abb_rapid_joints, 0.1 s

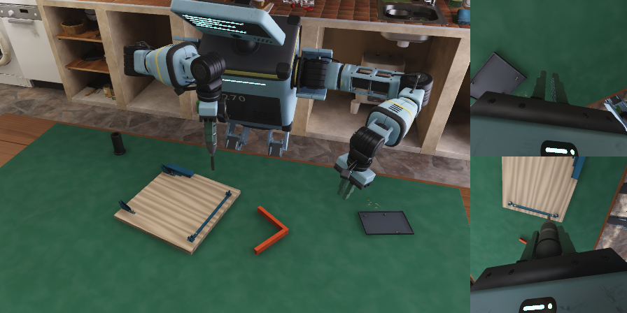R joints 143 9 -88 78 -71 101 -34, 512 -8 286, 1 -3 -100, -97 -26 0, 35. L joints 146 79 -122 113 -81 76 -8, 436 405 80, 0 -16 -99, -62 -77 12, 12. Torso joints 339. Base. Camera 1361 321 889, -76 -23 -60, -28 96 -1
T_ROB_R: MoveAbsJ [143.0,9.5,-87.6,78.3,-71.3,101.1,-34.0], vmax, fine, tool0;
T_ROB_R: g_MoveTo 34.8;
T_ROB_L: MoveAbsJ [146.3,79.2,-122.0,112.6,-80.7,76.0,-8.0], vmax, fine, tool0;
T_ROB_L: g_MoveTo 12.0;
Set_torso [338.8];
Set_base [0.0,0.0,0.0];

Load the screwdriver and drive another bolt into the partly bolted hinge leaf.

T_ROB_R: MoveAbsJ [143.1,9.5,-87.5,78.3,-71.2,101.2,-34.0], vmax, fine, tool0;
T_ROB_R: g_MoveTo 25.2;
T_ROB_L: MoveAbsJ [146.3,84.3,-120.7,110.3,-84.4,80.7,-8.7], vmax, fine, tool0;
Set_base [0.1,0.1,0.0];
